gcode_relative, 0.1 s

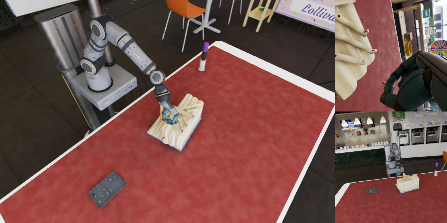R 589 13 205, 8 -48 -87, 98 18 -1, 0, tips 15 33 90, 16 44 91, 6 36 59. Base. Camera 921 -368 946, -41 46 -79, 74 67 1

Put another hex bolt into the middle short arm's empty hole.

G91 G1 X0.9 Y14.6 Z-1.2 A-1.5 B-0.5 C2.4 S0.3
